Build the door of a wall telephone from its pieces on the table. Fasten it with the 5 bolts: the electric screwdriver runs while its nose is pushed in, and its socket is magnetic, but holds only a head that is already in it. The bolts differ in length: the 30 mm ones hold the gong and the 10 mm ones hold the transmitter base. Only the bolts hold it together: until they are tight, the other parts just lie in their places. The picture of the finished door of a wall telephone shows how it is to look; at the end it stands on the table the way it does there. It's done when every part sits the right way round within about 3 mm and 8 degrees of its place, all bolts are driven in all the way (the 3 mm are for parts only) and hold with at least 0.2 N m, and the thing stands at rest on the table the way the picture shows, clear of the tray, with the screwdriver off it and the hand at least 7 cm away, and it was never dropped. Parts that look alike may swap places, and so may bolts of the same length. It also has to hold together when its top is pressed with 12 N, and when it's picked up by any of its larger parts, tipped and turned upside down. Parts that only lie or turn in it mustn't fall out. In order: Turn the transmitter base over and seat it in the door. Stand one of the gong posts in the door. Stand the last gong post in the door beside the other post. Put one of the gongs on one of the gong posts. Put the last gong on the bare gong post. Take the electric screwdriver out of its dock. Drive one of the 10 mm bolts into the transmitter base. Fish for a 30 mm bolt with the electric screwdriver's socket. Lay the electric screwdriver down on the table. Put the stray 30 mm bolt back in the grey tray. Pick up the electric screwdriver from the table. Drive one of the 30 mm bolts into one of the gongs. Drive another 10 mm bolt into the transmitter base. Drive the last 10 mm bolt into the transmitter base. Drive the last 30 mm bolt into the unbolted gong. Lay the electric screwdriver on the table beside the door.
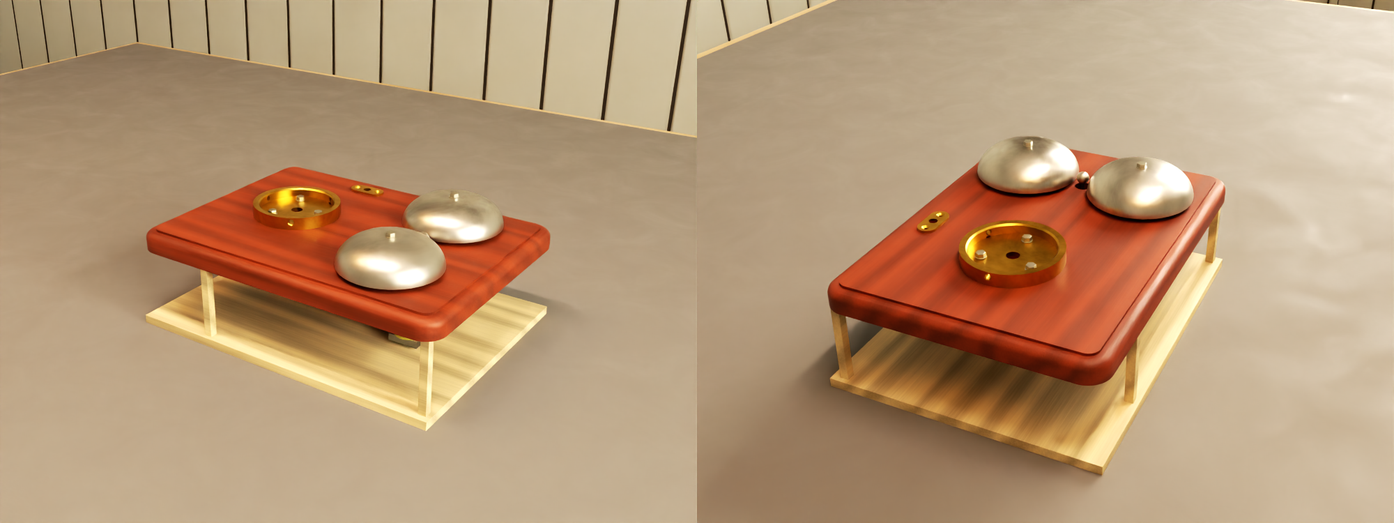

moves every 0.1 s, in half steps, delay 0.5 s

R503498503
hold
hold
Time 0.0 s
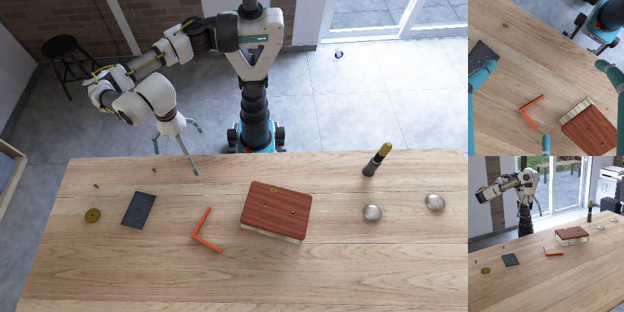C560 R438696367500600499600500498175t500404700i583548700m417548700e374661414

R502498501
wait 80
R503492503
R503482503e497488507
R503466503e498472510
R503452503e500456513
R502438505497500501500e501442516
R503428503e501432516
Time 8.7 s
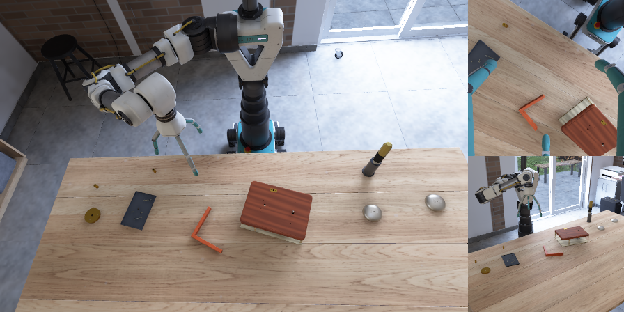C560 R438696367500600499600500498175t500404700i583548700m417548700e374661414

R504420502e501422516
R504412502500500500500e504414515
R504408502e504410515
R502406501e502410514
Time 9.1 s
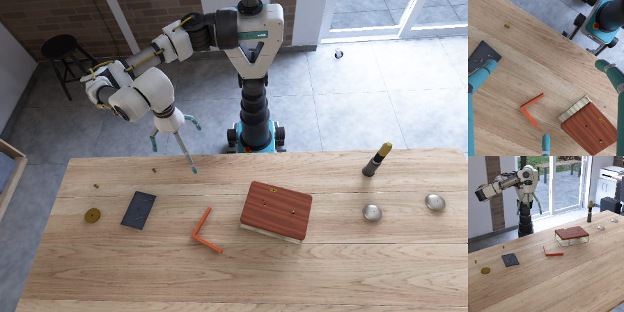C560 R438692367500600499600500498175t500404700i583548700m417548700e374657414

R502410501e503412512
R502414501e503418512
R502422501e501426512
R504432502e500436509
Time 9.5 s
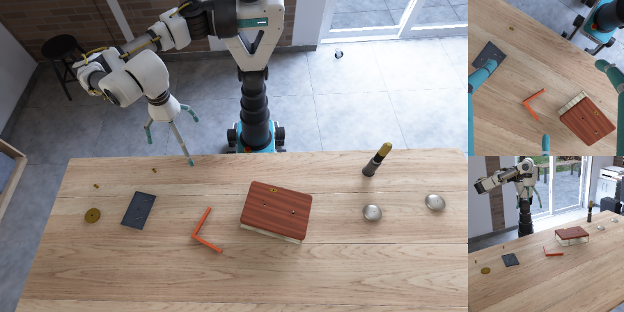C560 R438678367500600498600500497175t500404700i583548700m417548700e375645416

R504446502e498450508
R502456501
R503476503500500500500
hold
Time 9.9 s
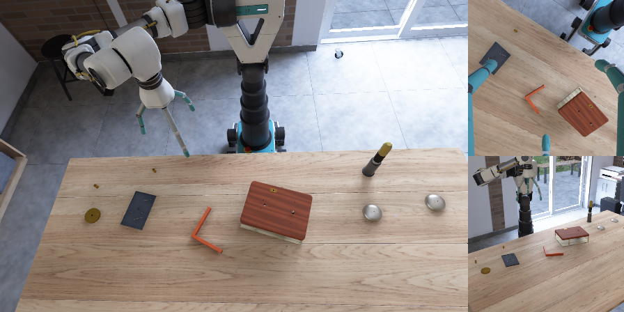C560 R438663367500600498600500498175t500404700i583548700m417548700e376630417

hold
R502496501
hold
hold
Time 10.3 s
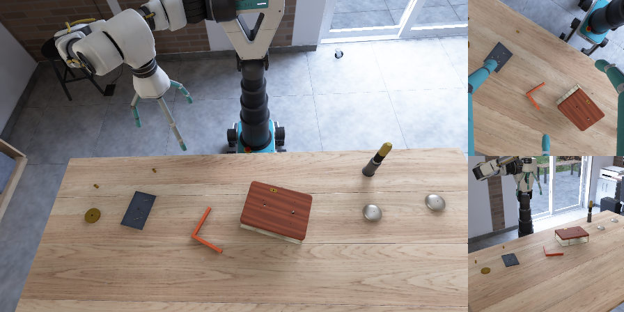C560 R438655367500600498600500498175t500404700i583548700m417548700e376620418

hold
hold
hold
hold
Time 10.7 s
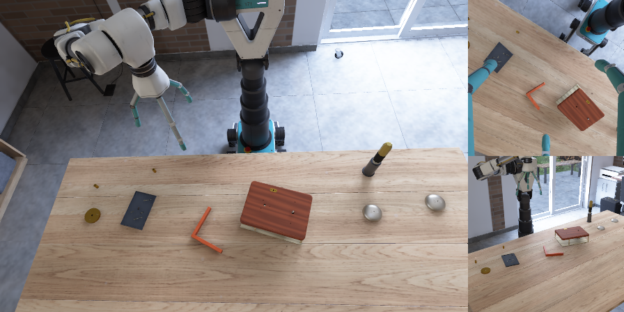C560 R438655367500600498600500498175t500404700i583548700m417548700e376620418

hold
hold
hold
B500493500
B500481500
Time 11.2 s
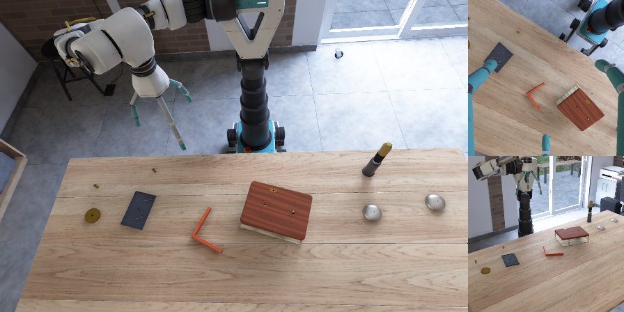C560 R438655367500600498600500498175t500404700i583548700m417548700e376620418

B500467500
B500454500
B500446501
B500443501
B499447500
B499454500
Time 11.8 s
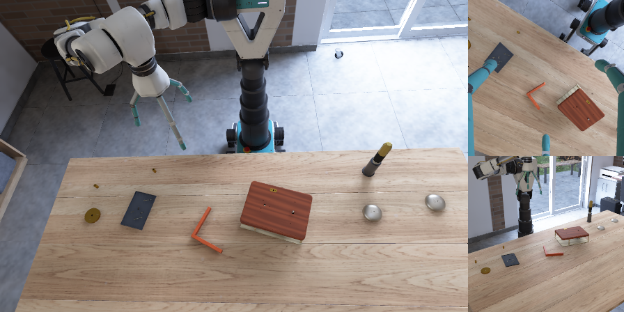C560 R438654367499600498600501498175t500404700i583548700m417548700e373620418

B500466500
B501479500
B500491500
hold
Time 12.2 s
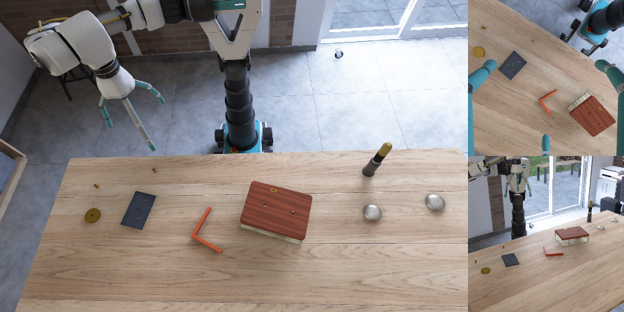C560 R412655367501600498600499497175t500404700i583548700m417548700e350620420

hold
hold
hold
hold
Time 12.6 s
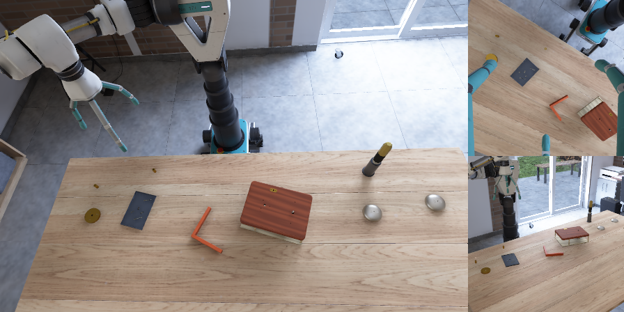C560 R396655368501600498600499498175t500404700i583548700m417548700e339619415

hold
hold
hold
hold
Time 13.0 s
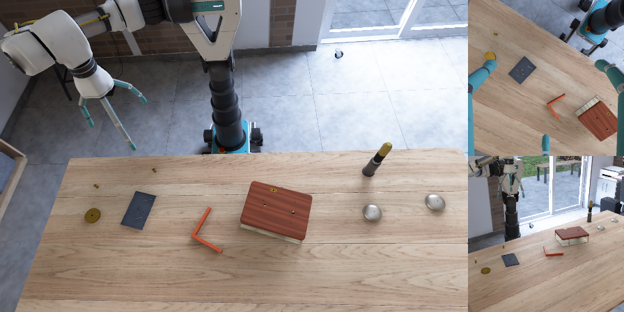C560 R402654368499600498600501498175t500404700i583548700m417548700e336620418

hold
hold
hold
R479502503 B500500500
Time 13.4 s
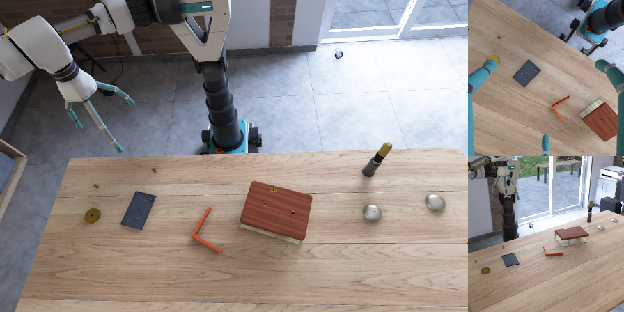C560 R393655368502600498600498497175t500404700i583548700m417548700e335620418

hold
hold
hold
hold
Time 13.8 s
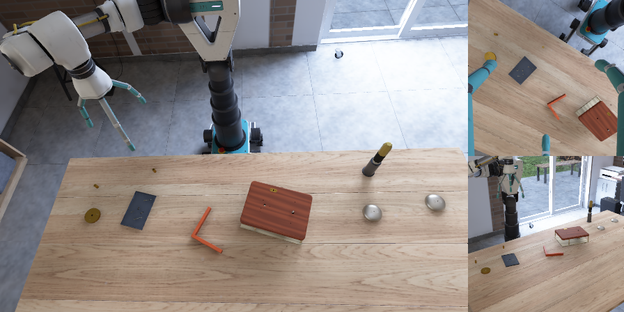C560 R402654367499600498600501498175t500404700i583548700m417548700e337620418

hold
hold
hold
hold
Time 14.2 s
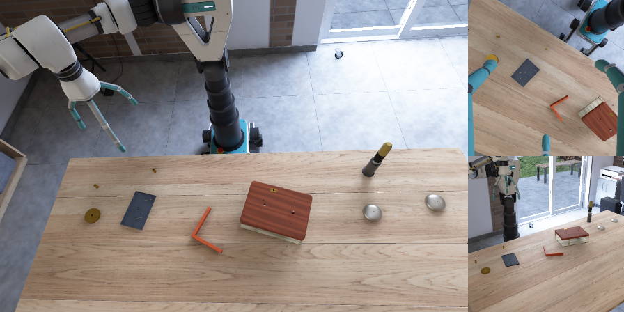C560 R395655368501600498600499497175t500404700i583548700m417548700e336620418

hold
hold
hold
hold
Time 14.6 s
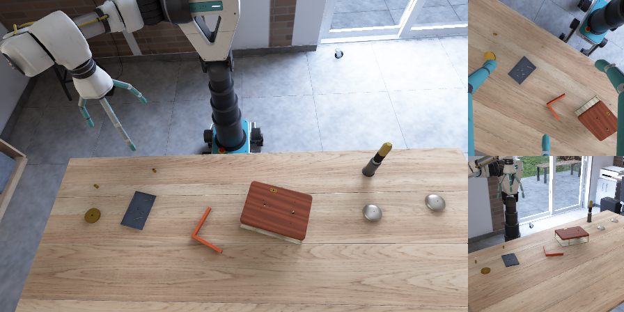C560 R403654367499600498600501498175t500404700i583548700m417548700e338619417

R519494502
hold
hold
hold
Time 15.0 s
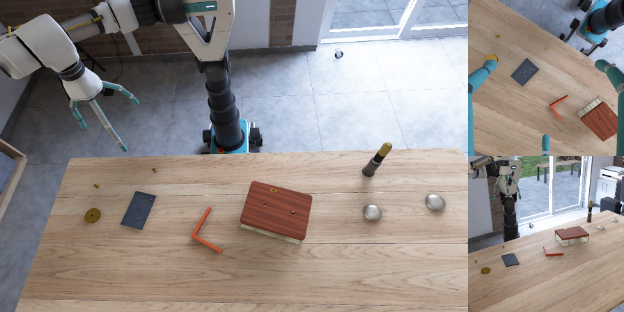C560 R396655368501600498600499497175t500404700i583548700m417548700e336620418

hold
hold
hold
hold
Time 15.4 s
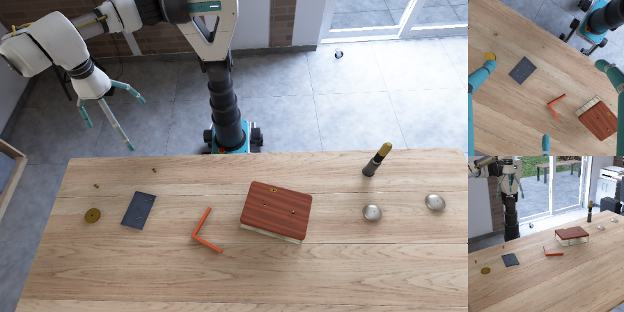C560 R401654367500600498600500498175t500404700i583548700m417548700e338619417

hold
hold
hold
hold
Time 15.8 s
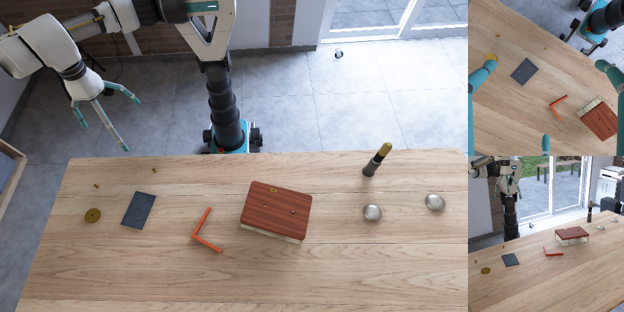C560 R396655368501600498600499497175t500404700i583548700m417548700e336620418

hold
hold
hold
hold
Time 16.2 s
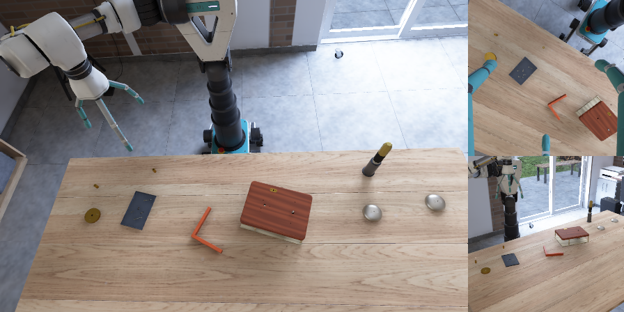C560 R401654367500600498600500498175t500404700i583548700m417548700e338619417

hold
hold
hold
hold
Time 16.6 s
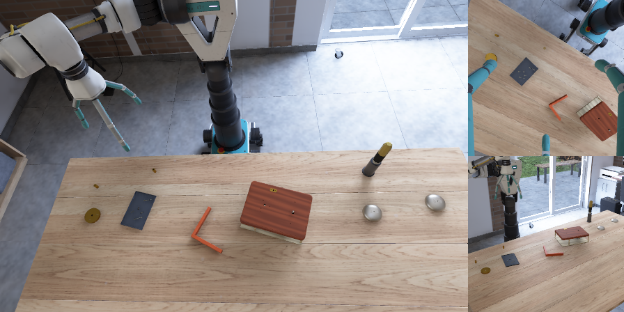C560 R397655368501600498600499498175t500404700i583548700m417548700e336620419

hold
hold
hold
hold
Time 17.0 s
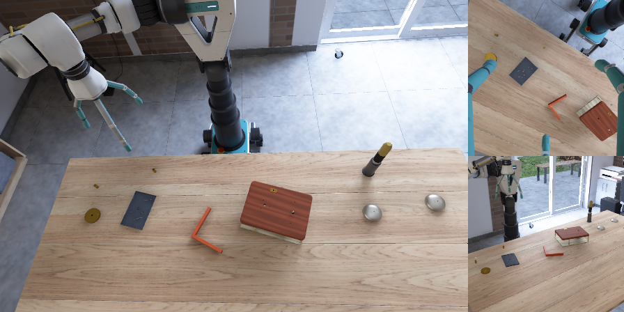C560 R400654367500600498600500498175t500404700i583548700m417548700e338619417

hold
hold
hold
hold
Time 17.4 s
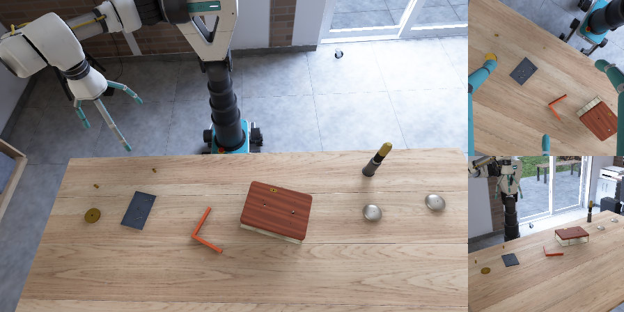C560 R398654367500600498600500498175t500404700i583548700m417548700e336620418

hold
hold
hold
R502498501t500503500i498499500m502499500
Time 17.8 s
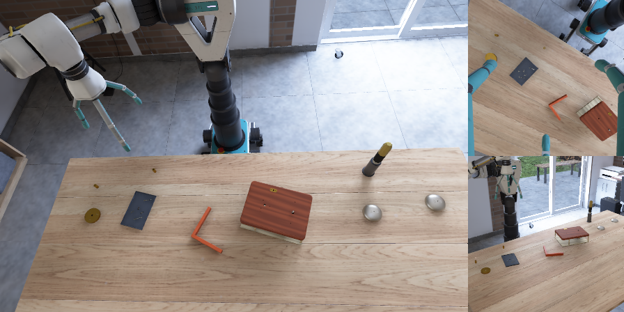C560 R399654367500600498600500498175t500404700i583548700m417548700e337619417

R509498491497502497500t500508500i493496500m507496500e495494506
R515500476494504493500t500512500i490494500m510494500e492488514
R521506450488508483500t500511500i490495500m510495500e486484522
R523512425483514475500t500511500i491495500m509495500
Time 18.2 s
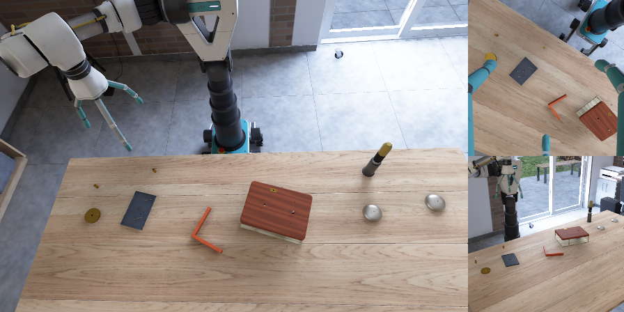C560 R400654367500600498600500498175t500404700i583548700m417548700e336620418

R523514396477518463500t500511500i490495500m509495500e482514520
R521518378472522456500t500511500i491494500m509494500
R513518365467526452500t500511500i491494500m509494500
R505514359465528451500t500511500i491494500m509494500
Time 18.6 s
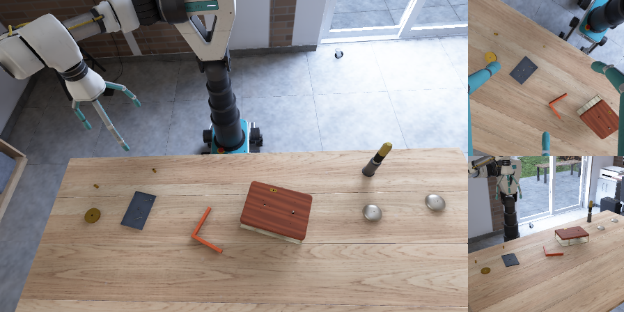C560 R399655366502600497600498497162t500412700i576544700m424544700e337618418

R492508358464530453500t500511500i490495500m510495500
R481506359464530455500t500511500i490495500m510495500
R468502362462532458500t500510500i490495500m510495500
R453502366461532460500t500504500i495497500m505497500
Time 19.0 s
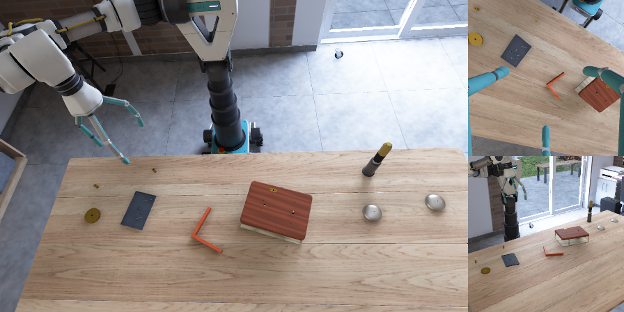C560 R404657350518597486598481489134t500427700i563537700m436537700e335619420

R436500372460534462500t500515498i482489498m518489498
R421500380459534466500t500526496i469482494m531482494
R405500391459534470500t500499500i502501500m498501500
R396498400459536475500m486508502
